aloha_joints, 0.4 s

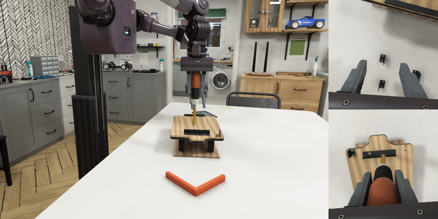R joints 114 44 -129 96 -68 15 37, 510 -272 249, 0 -1 -100, -98 -20 0, 34. L joints 77 35 -105 98 -54 -17 -102, 475 84 108, 17 -18 -97, -93 -36 -9, 50. Torso joints 811. Base. Camera 633 -1108 395, -27 93 -25, 96 28 1
[1.338, 0.617, -1.831, 1.710, -0.948, -0.302, -1.774, 0.45, 1.998, 0.774, -2.246, 1.676, -1.178, 0.256, 0.653, 0.31, 0.811, 0.000, 0.000, 0.000]

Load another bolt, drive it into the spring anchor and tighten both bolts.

[1.365, 0.426, -1.858, 1.490, -1.142, -0.169, -1.808, 0.45, 2.001, 0.775, -2.245, 1.679, -1.180, 0.256, 0.655, 0.00, 0.811, 0.000, 0.000, 0.000]
